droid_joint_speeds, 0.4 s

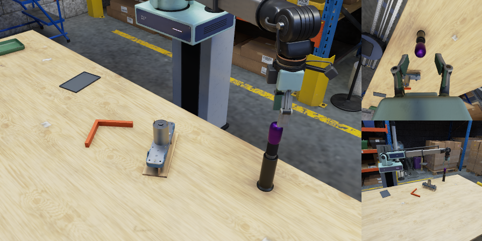R joints -62 97 223 223 0 -97 112, 475 793 252, 0 0 -100, 77 64 0, 62. Torso joints 640. Base. Camera 1174 1113 753, -59 -56 -58, -68 73 0

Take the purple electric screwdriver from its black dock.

[0.00, -0.09, -0.010, -0.010, 0.00, 0.09, 0.00, 0.51, 0.000, 0.000, 0.000, 0.000]
